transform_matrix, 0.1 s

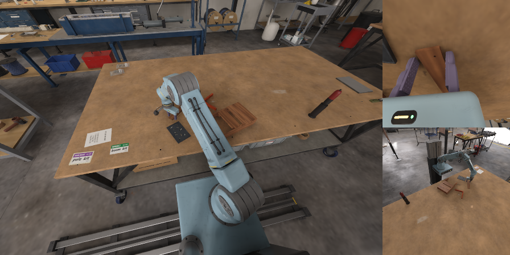R 651 199 12, 0 0 -100, 72 70 0, 49. Base. Camera 13 170 676, 60 -12 -79, -20 -98 0
matrix: -0.698 0.716 -0.002 0.651 0.716 0.698 -0.001 0.199 0.000 -0.002 -1.000 0.012; gripper: 0.049
base: 0.000 0.000 0.000

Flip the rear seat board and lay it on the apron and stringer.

matrix: -0.699 0.716 -0.002 0.649 0.716 0.699 -0.001 0.197 0.000 -0.002 -1.000 0.013; gripper: 0.031
